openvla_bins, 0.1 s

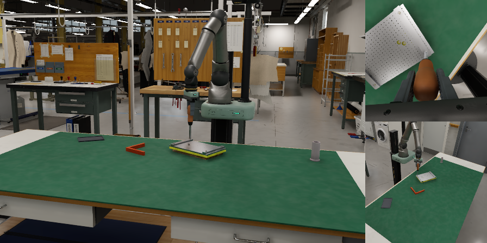R 44 -48 1982, -1 98 20, -34 -19 92, 35. Base. Camera 532, 1 -98 -20

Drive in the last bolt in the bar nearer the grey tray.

128 128 128 128 128 128 1 128 128 128
